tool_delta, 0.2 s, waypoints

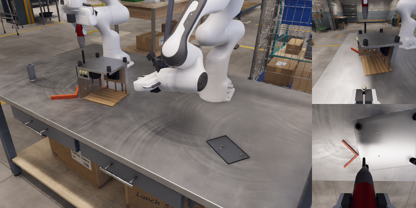R -353 302 1263, -1 100 1, 81 1 -58, 34. L -58 445 1034, -79 20 58, 59 3 81, 2. Camera 1408, 0 48 88, 100 0 0

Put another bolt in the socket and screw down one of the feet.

R500500500500500500466 L503499527501505497498
